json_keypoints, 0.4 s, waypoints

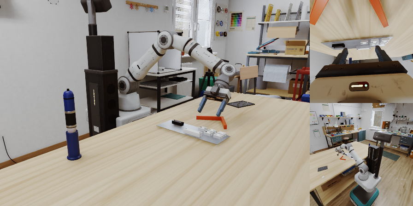R -40 -623 835, -70 3 -71, -5 -100 0, 85. Base. Camera -996 -1097 1147, 74 62 -25, 64 -77 0
{"arm": {"points": [44.0, -627.0, 920.4, -37.4, -570.7, 834.7, -42.8, -675.1, 835.0]}, "base": [0.0, 0.0, 0.000]}

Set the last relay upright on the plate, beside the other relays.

{"arm": {"points": [44.8, -627.0, 919.3, -37.6, -570.7, 834.7, -43.1, -675.0, 835.0]}, "base": [97.1, 0.0, 0.000]}
